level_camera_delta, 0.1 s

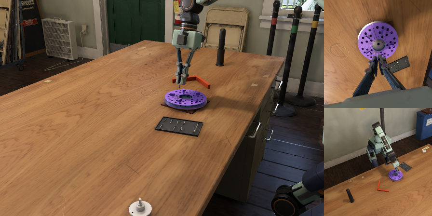R 77 405 1128, -13 96 -25, 84 -3 -53, 6. Base. Camera 509, 0 42 91, 100 -1 0

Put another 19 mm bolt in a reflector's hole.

R500523530484504508500 B500500500
